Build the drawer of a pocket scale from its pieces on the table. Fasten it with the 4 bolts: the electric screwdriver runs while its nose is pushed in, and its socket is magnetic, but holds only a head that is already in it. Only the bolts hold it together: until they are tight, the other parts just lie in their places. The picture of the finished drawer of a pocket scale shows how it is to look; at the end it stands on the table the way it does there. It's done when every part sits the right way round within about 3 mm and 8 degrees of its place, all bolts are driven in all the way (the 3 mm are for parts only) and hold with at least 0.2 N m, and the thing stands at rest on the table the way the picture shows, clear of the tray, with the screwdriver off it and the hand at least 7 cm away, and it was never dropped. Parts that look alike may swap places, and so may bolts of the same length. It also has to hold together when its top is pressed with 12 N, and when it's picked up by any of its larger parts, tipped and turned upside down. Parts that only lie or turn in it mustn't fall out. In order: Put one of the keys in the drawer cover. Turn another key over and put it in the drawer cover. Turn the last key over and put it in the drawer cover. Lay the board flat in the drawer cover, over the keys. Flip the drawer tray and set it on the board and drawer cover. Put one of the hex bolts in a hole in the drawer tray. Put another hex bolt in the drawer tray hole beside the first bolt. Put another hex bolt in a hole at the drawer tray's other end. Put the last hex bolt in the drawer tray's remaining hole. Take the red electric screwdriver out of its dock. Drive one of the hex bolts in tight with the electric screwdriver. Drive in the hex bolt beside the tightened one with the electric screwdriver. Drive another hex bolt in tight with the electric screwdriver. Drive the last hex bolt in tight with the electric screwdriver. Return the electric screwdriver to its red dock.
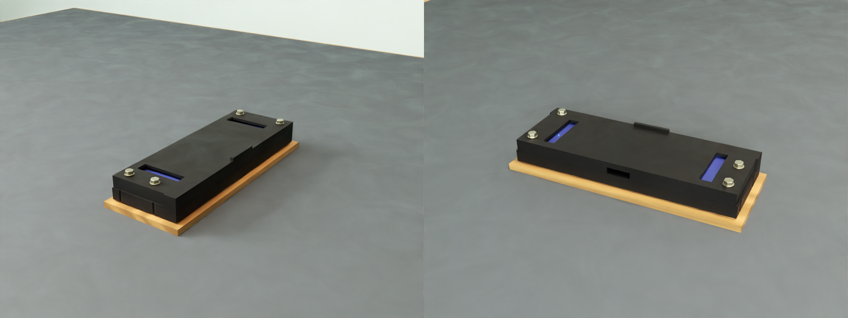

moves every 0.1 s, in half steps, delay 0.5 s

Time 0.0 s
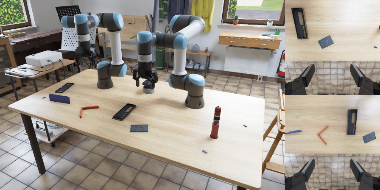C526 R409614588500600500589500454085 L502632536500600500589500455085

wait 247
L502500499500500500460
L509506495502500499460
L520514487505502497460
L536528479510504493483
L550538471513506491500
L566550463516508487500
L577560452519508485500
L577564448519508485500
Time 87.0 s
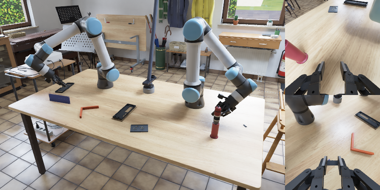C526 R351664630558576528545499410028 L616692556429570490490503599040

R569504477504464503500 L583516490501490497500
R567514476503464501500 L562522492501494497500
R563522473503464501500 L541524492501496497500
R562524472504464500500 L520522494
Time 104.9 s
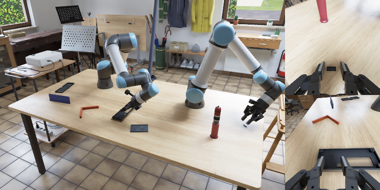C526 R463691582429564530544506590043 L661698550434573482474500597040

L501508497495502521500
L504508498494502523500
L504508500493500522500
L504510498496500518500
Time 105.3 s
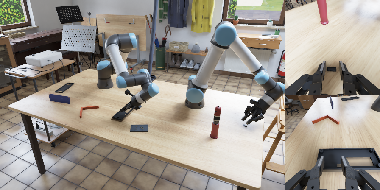C526 R463691582429564530544506590043 L661698550429568481474500597034

L504510498498502513500
L502508499498502508500
L502506499
L500506500
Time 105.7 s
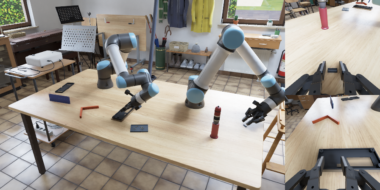C526 R463691582429564530544506590043 L662700549419555480475500597034

L498504501
hold
hold
L500500500500500500492
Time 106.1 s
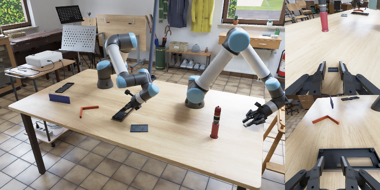C526 R463691582429564530544506590043 L662702549416550480476500597034

hold
hold
hold
hold
hold
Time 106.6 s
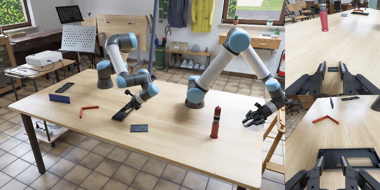C526 R463691582429564530544506590043 L662702549416550479476500597034

L500504500
L500506500
L500508500
L500506500
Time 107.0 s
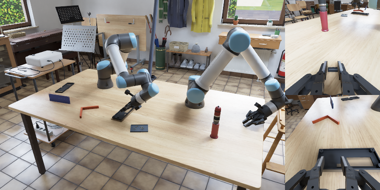C526 R463691582429564530544506590043 L662702549416550479476500597026

L500506500
L500500500
hold
hold
hold
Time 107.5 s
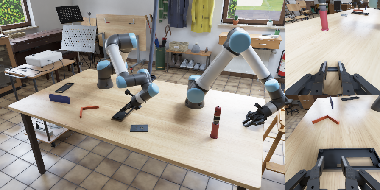C526 R463691582429564530544506590043 L662704549416550479476500597026

hold
hold
L500500500500500500491
hold
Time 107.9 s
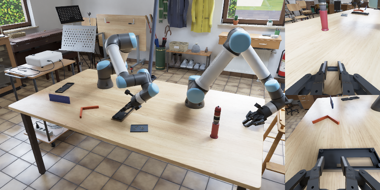C526 R463691582429564530544506590043 L662704549416550480476500597026

hold
hold
hold
L499502498500500500493
L499502498500500500504
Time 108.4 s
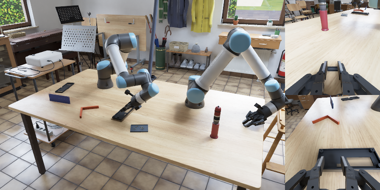C526 R463691582429564530544506590043 L662703549416550480476500597023

hold
hold
hold
hold
hold
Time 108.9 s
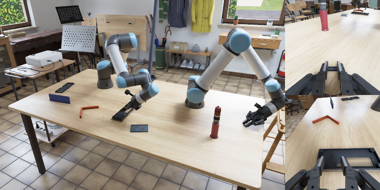C526 R463691582429564530544506590043 L662703549415550480477500597023

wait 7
L500500500
L499500498501498497500
L497498499502500492500
L495498498504500486500
L494496497503500480500
L494494497505500475500
L495494498508500468500
L496496497509500466500
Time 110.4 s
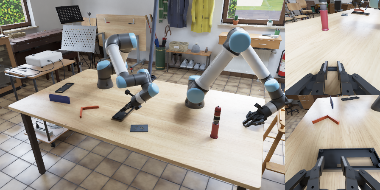C526 R463691582429564530544506590043 L662703549416551479476499597023

L496496497508500464500
L496496497508500464500
L497498499508500464500
L496498500508500464500
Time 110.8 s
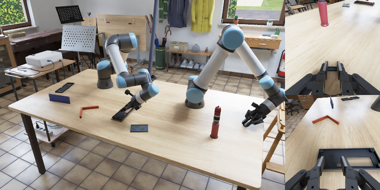C526 R463691582429564530544506590043 L661703548425564482476500597023

L496500500509500466500
L495500498511500465500
L495502498509500466500
L496500500508500464500
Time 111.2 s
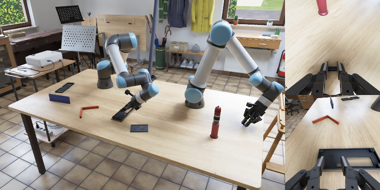C526 R463691582429564530544506590043 L660702548447584487476500597023

L496502500508500464500
L495502498508500464500
L495502498509500466500
L496502500509500466500
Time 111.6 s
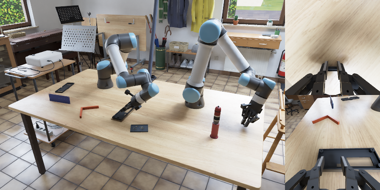C526 R463691582429564530544506590043 L659702548470595493476500597023

L496504500509500466500
L496506500509500466500
L496506500509500466500
L496504500507500471500
